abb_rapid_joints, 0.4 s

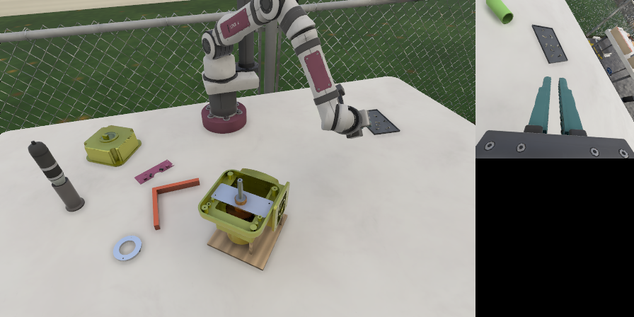R joints -24 55 87 40 84 -21, 311 362 114, -45 74 -51, 52 67 52, 12. Camera 866 -125 561, -74 15 -65, 22 97 -4
MoveAbsJ [-23.7,54.6,87.4,40.2,83.6,-21.1], vmax, fine, tool0;
g_MoveTo 11.8;

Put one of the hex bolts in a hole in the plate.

MoveAbsJ [-34.7,58.3,94.9,65.0,74.0,-7.1], vmax, fine, tool0;
